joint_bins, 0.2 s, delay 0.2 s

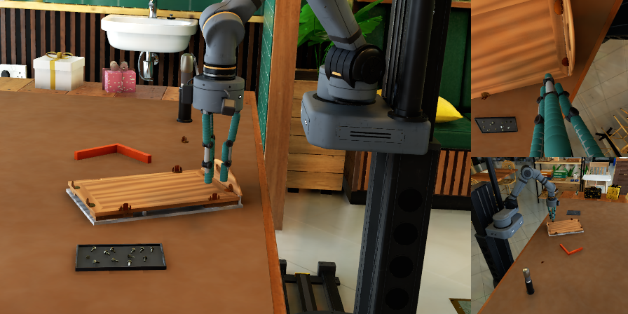R joints -88 54 28 109 -13 49 53, 360 350 73, 0 0 -100, -54 -84 0, 24. Torso joints 663. Base. Camera 328 1785 528, -1 -96 -28, -100 -1 6

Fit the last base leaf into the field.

128 128 127 128 128 129 128 48 128 128 128 128
